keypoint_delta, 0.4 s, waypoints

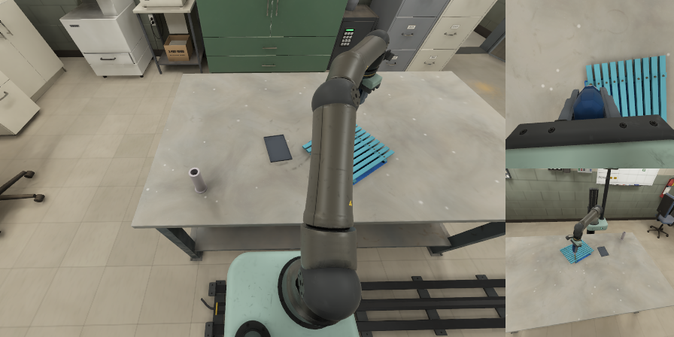R 435 499 707, 22 97 13, 50 0 -86, 33. Base. Camera 673, 0 82 57, 100 0 0

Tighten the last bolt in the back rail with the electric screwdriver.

R499505500505501491495501509
